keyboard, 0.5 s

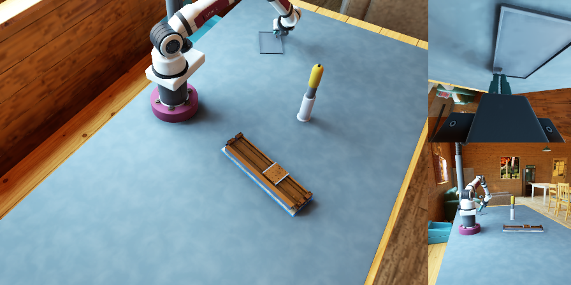R 273 920 1302, -3 74 67, -100 0 -5, 4. Camera 946, 0 80 61, 100 0 0

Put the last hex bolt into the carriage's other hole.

> f8 z3
